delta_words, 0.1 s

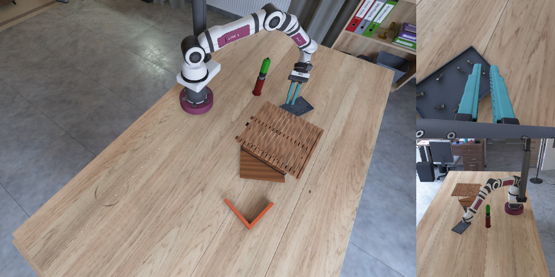R 401 676 596, -21 70 -68, -96 -1 29, 13. Camera 725, 0 87 50, 100 0 0

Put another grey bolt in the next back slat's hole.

R right 2 down 8 away 4 tipnear 1 ccw 1
